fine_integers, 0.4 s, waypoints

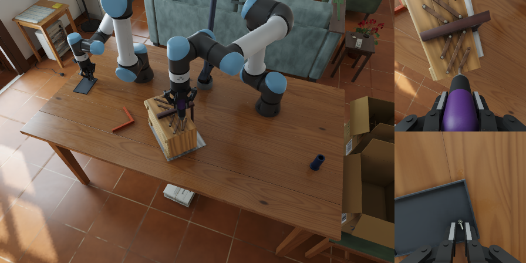R 219 -707 35, 0 1 -100, -99 16 0, 11. L 522 62 367, 0 0 -100, -50 87 0, 35. Camera 1204 375 1169, -57 -20 -80, -34 94 0
21880,-70736,3474,-20285,23904,36,1131,52249,6242,36746,-8157,30336,-68,3545

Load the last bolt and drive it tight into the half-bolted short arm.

21857,-70741,2961,-20391,23817,32,730,52250,6245,36700,-8163,30353,-6,2570
